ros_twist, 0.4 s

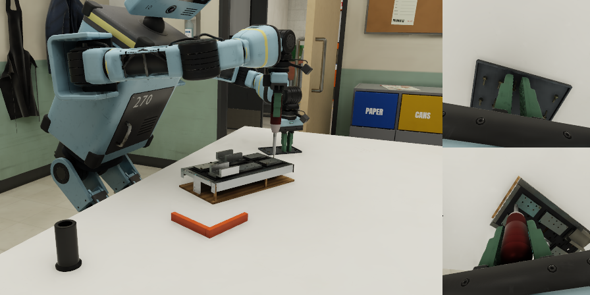R 529 42 215, 0 0 -100, 33 -94 0, 34. L 493 364 19, 0 1 -100, -70 -72 0, 12. Base. Camera 851 -1163 422, -37 89 -25, 92 39 2

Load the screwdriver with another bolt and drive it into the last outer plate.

right_twist: {linear: {x: 0.002, y: 0.000, z: -0.001}, angular: {x: 0.00, y: 0.00, z: 0.00}}
right_gripper: {position: 0.000}
left_twist: {linear: {x: 0.000, y: 0.000, z: -0.002}, angular: {x: 0.00, y: 0.00, z: 0.00}}
left_gripper: {position: 0.012}
cmd_vel: {linear: {x: 0.000, y: 0.000}, angular: {z: 0.000}}
